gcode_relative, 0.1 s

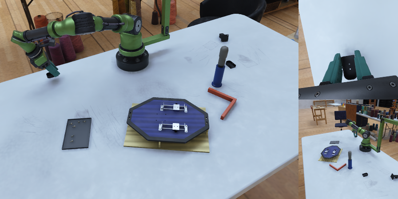R -56 -381 47, 2 41 -91, 100 -4 1, 30. Camera 1015 -469 768, -64 36 -68, 49 87 -1

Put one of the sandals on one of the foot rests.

G91 G1 X21.5 Y6.2 Z6.2 A0.6 B0.2 C5.7 S19.1
